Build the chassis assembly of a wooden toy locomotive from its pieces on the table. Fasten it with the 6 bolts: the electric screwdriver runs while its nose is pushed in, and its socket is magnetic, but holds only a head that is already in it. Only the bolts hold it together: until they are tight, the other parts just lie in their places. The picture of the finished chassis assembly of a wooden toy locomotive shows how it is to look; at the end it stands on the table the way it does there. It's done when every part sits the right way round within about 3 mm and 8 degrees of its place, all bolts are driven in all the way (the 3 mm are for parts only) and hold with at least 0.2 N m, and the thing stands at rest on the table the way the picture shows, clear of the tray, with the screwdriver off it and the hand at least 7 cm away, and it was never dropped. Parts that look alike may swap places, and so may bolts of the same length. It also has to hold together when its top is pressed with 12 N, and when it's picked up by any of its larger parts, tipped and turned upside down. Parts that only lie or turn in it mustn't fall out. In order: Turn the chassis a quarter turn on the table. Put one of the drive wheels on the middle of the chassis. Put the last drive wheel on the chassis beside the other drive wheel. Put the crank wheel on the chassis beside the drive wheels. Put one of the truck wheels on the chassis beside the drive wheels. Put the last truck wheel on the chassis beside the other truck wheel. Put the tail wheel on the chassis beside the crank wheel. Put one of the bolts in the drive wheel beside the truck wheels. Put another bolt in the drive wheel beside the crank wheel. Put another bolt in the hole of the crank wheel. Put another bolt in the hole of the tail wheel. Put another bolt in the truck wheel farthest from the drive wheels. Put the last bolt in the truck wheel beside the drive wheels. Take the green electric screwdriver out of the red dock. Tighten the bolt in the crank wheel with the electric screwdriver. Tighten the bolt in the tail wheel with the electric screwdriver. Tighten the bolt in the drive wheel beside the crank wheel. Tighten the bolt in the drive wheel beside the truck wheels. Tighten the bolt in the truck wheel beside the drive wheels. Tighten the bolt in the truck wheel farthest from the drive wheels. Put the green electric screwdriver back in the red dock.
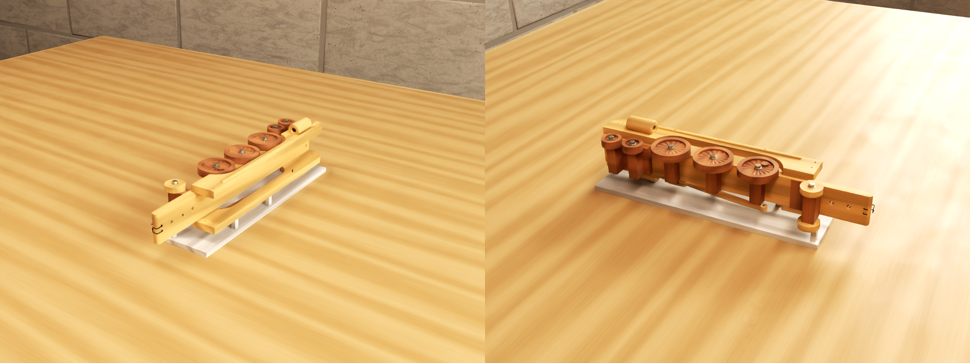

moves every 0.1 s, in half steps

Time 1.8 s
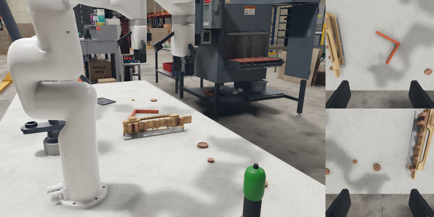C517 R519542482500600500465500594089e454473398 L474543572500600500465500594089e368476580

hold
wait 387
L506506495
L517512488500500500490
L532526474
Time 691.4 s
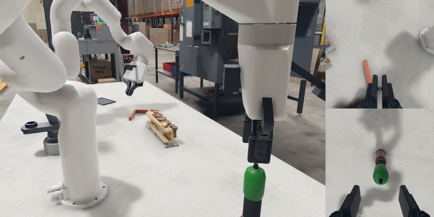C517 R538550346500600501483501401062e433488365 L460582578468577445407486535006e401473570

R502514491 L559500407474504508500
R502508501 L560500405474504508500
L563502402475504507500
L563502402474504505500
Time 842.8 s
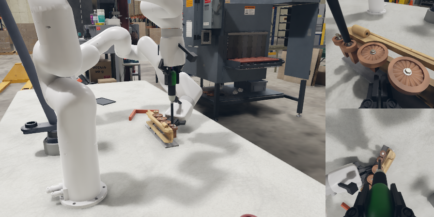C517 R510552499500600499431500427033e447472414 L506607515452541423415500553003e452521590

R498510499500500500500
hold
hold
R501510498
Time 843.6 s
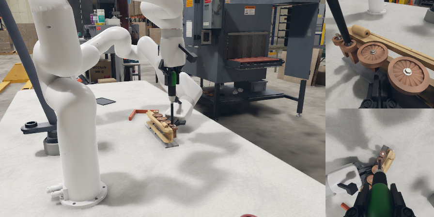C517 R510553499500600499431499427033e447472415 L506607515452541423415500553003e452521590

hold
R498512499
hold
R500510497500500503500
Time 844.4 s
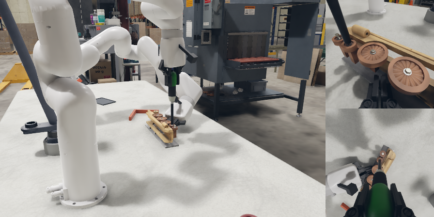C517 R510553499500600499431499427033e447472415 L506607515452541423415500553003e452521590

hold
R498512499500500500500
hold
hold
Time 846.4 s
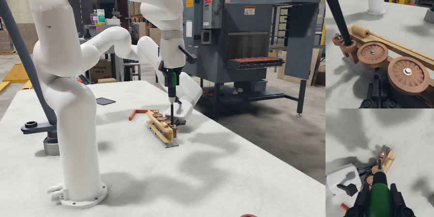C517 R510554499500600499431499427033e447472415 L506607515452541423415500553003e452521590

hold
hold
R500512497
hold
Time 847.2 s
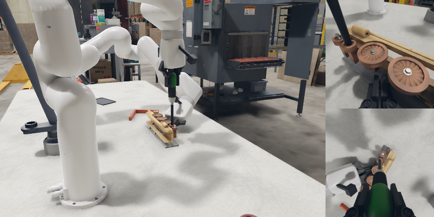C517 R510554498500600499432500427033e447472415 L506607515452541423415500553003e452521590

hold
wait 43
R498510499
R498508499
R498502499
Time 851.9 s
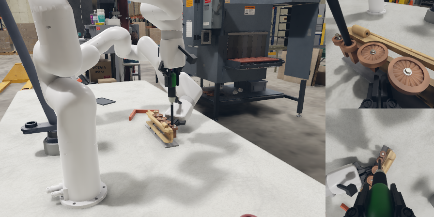C517 R510554499500600499431500427033e447472415 L506607515452541423415500553003e452521590

R500494497
R500484497
R501470496
R503458490
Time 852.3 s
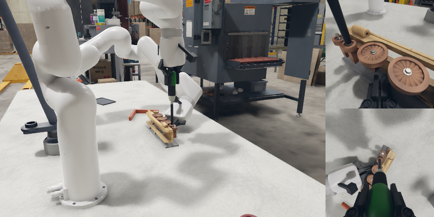C517 R509551498500600500431500427033e446472414 L506607515452541423415500553003e452521590

R506460482
R508478476
R508486479
R505494484
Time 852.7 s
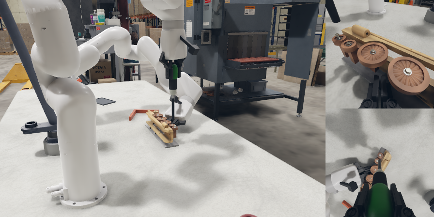C517 R511546494500600499431500427033e444472412 L506607515452541423415500553003e452521590

R503498490
hold
hold
hold
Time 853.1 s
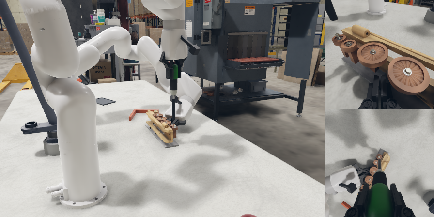C517 R511546493500600499431499427033e443472411 L506607515452541423415500553003e452521590

hold
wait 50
R500502500500502500500
R503506500500506500500
R504512498500512500500
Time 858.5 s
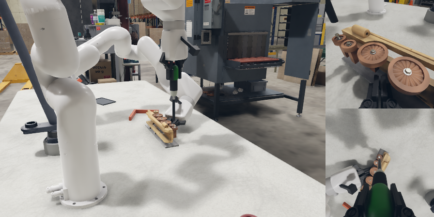C517 R511547492500600499429499429033e443472411 L506607515452541423415500553003e452521590

R505516496502518501500
R505518496502516501500
R505514496500512500500
R501508498
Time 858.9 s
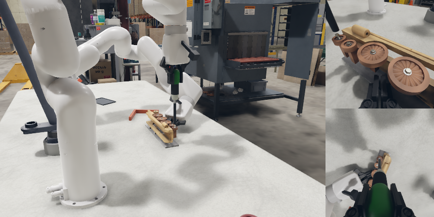C517 R512550492499600500422499437033e444472412 L506607515452541423415500553003e452521590

R500504500
hold
R500500500
hold
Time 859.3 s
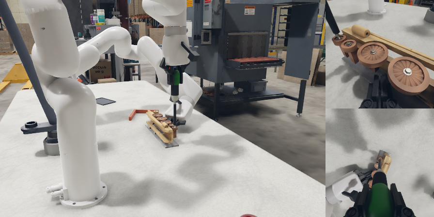C517 R512551492500600500422499437033e444472412 L506607515452541423415500553003e452521590

hold
hold
hold
hold
hold
hold
hold
hold
hold
hold
hold
R502498501
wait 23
R500500500
hold
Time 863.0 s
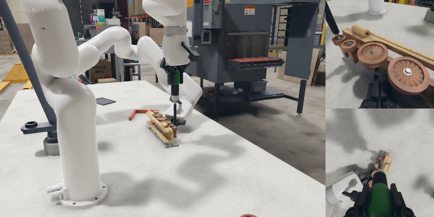C517 R512551492500600500422499437033e444472412 L506607515452541423415500553003e452521590

R500502500
hold
R500502500
hold
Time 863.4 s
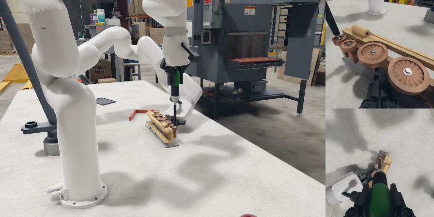C517 R512551492500600500422499437033e444472412 L506607515452541423415500553003e452521590

R500500500
R499500502
R499502502
hold
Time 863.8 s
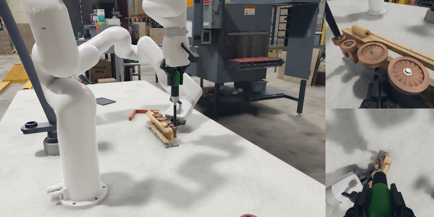C517 R512552492499600500422499437033e444472412 L506607515452541423415500553003e452521590

hold
R500502500
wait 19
R500504500
R500508500
hold
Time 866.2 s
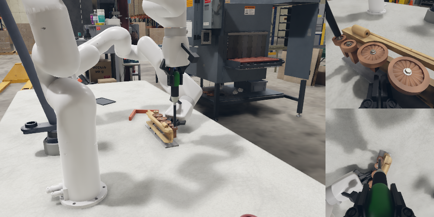C517 R512552492499600500422499437033e444472412 L506607515452541423415500553003e452521590

R500508500
R500508500
R500510500
hold
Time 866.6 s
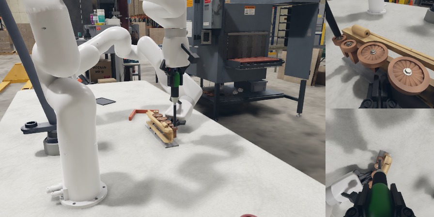C517 R512552492499600499422499437033e445472412 L506607515452541423415500553003e452521590

hold
R501510498
hold
hold
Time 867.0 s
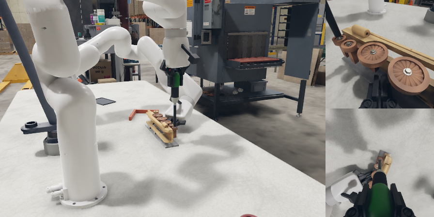C517 R512553492499600499422499437033e445472412 L506607515452541423415500553003e452521590

R498510499
hold
hold
R498510499499500502500
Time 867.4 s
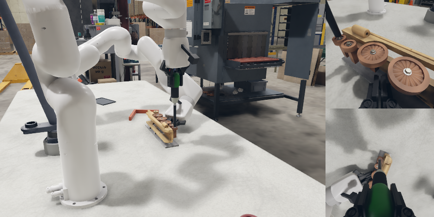C517 R512553492499600500422499437033e445472412 L506607515452541423415500553003e452521590

hold
hold
R498510499
R498512499
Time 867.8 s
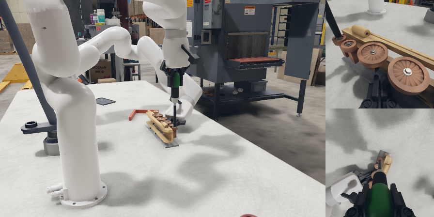C517 R512553492499600499422499437033e445472412 L506607515452541423415500553003e452521590

hold
hold
R498510499498500499500
hold
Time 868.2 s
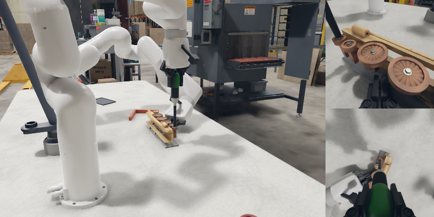C517 R512553492499600499422499437033e445472413 L506607515452541423415500553003e452521590

R500512497
hold
hold
hold
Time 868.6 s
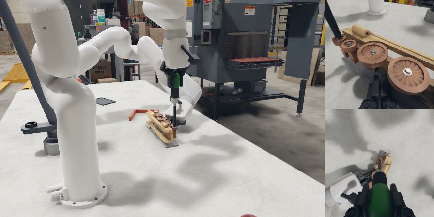C517 R512553492499600499422499437033e445472413 L506607515452541423415500553003e452521590

hold
R500510497499500502500
hold
R497512498
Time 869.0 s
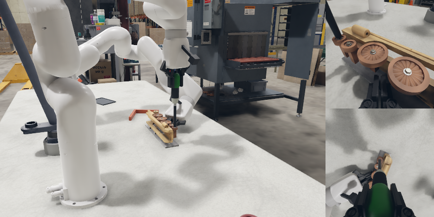C517 R513553492499600499422499437033e445472413 L506607515452541423415500553003e452521590

R497512498
hold
hold
hold
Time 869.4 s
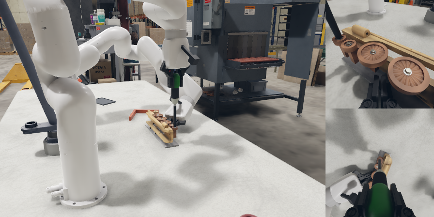C517 R512553492499600499422499437033e445472413 L506607515452541423415500553003e452521590

R498512499
hold
hold
hold
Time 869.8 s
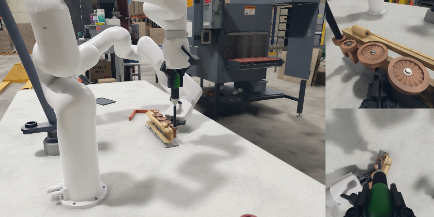C517 R512554492499600499422499437033e445472413 L506607515452541423415500553003e452521590

R498512496
R498512496498500499500
hold
hold
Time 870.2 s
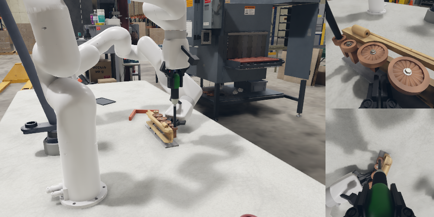C517 R512554492500600499422499437033e445472413 L506607515452541423415500553003e452521590

hold
R500512497
hold
hold
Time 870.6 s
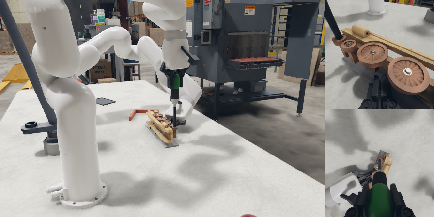C517 R512554492499600499422499437033e445472413 L506607515452541423415500553003e452521590

R497512498499500502500
hold
hold
hold
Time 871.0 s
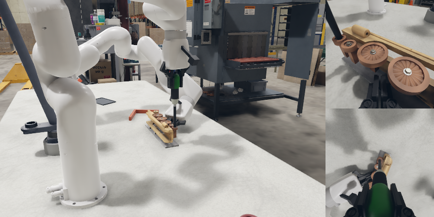C517 R512554492499600499423499437033e445472413 L506607515452541423415500553003e452521590

hold
hold
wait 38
R500510497
R500508497
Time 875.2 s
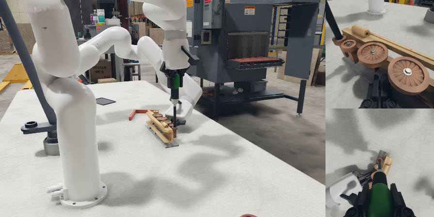C517 R512554492499600499422499437033e445472413 L506607515452541423415500553003e452521590

R497504498
R497500498
R497492498
R498484499
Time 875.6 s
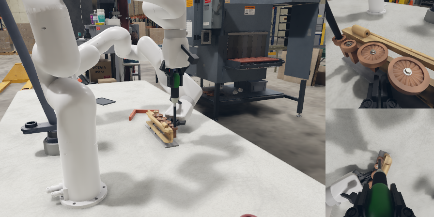C517 R512553492500600500422500437033e445472412 L506607515452541423415500553003e452521590

R498476499
R500468500
R502474501
R502484501
